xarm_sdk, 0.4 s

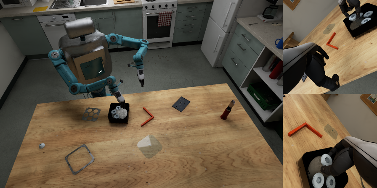R 582 49 872, 4 0 -100, 100 -1 4, 24, tips 15 20 124, 15 73 126, 6 44 69. L 479 290 897, 0 0 -100, -97 26 0, 38, tips 15 -11 114, 15 -83 115, 6 -44 74. Base. Camera 1358 -224 1902, -58 34 -75, 53 85 -3
right.set_servo_cartesian([582.4, 49.2, 872.5, 178.0, -0.1, 89.5])
right.set_gripper_position(209)
right.move_thumb(15.1, 20.1, 124.4)
right.move_index(15.0, 73.4, 125.6)
right.move_middle(6.5, 43.8, 68.7)
left.set_servo_cartesian([479.4, 290.3, 897.3, 179.8, 0.2, -105.2])
left.set_gripper_position(335)
left.move_thumb(15.3, -10.6, 113.6)
left.move_index(14.8, -82.9, 114.9)
left.move_middle(6.2, -44.0, 74.1)
base.move(0.0, 0.0, 0.0)

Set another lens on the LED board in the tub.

right.set_servo_cartesian([583.5, 53.9, 842.9, 178.0, -0.1, 89.0])
right.set_gripper_position(78)
right.move_thumb(15.2, 23.6, 124.1)
right.move_index(15.3, 69.7, 125.2)
right.move_middle(6.5, 43.8, 68.6)
left.set_servo_cartesian([479.4, 290.3, 897.4, 179.7, 0.2, -105.2])
left.move_thumb(14.6, -10.4, 113.8)
left.move_middle(6.2, -44.0, 74.0)
base.move(-0.1, -0.2, 0.0)
